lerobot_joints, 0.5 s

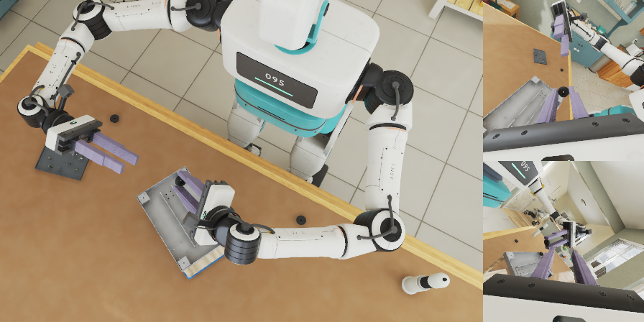R joints 57 66 -51 85 -15 76 -128, 472 -204 327, 1 100 0, 71 -1 70, 44. L joints 84 24 -69 83 -54 72 -11, 440 -81 281, -29 -78 -56, -81 -11 57, 28. Torso joints 301. Base. Camera 624 176 1220, -30 -16 -94, -49 87 0
{"right_j1.pos": 56.9, "right_j2.pos": 65.6, "right_j3.pos": -51.4, "right_j4.pos": 85.2, "right_j5.pos": -15.1, "right_j6.pos": 75.5, "right_j7.pos": -128.1, "right_grip.pos": 34, "left_j1.pos": 83.7, "left_j2.pos": 23.8, "left_j3.pos": -69.4, "left_j4.pos": 82.6, "left_j5.pos": -53.7, "left_j6.pos": 72.3, "left_j7.pos": -10.6, "left_grip.pos": 22, "t1.pos": 300.6, "forward.pos": 0.0, "left.pos": 0.0, "turn_left.pos": 0.0}

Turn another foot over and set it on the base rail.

{"right_j1.pos": 56.8, "right_j2.pos": 65.6, "right_j3.pos": -51.5, "right_j4.pos": 85.2, "right_j5.pos": -15.1, "right_j6.pos": 75.5, "right_j7.pos": -128.3, "right_grip.pos": 34, "left_j1.pos": 100.7, "left_j2.pos": 3.1, "left_j3.pos": -83.0, "left_j4.pos": 74.7, "left_j5.pos": -65.7, "left_j6.pos": 89.8, "left_j7.pos": -14.0, "left_grip.pos": 19, "t1.pos": 301.6, "forward.pos": 0.0, "left.pos": 0.0, "turn_left.pos": 0.0}
